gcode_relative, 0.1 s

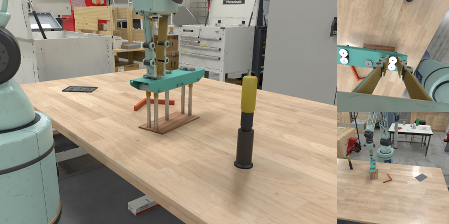R 343 -312 206, 0 1 -100, -96 29 0, 30. Base. Camera -567 -690 371, 90 33 -30, 35 -94 0

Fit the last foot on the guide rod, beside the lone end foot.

G91 G1 X0.0 Y0.1 Z-1.4 A0.0 B0.0 C0.0 S1.0
